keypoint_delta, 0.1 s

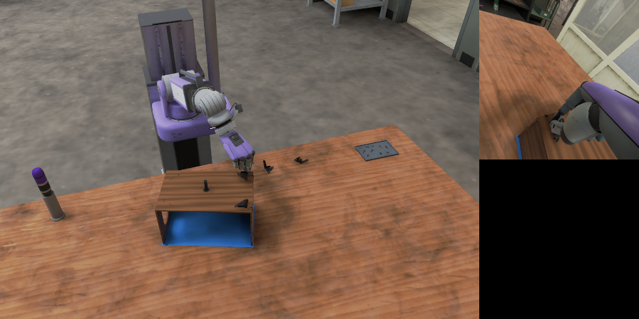R -4 837 963, 6 100 5, 65 0 -76, 0, tips 16 44 122, 16 60 122, 7 34 71, -8 29 64, -17 31 56. Base. Camera 1031, -2 64 77, 100 3 0

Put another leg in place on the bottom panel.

R500505500500500501500500502t501512495i502490497m500500500r500500499l500500501 B500500500
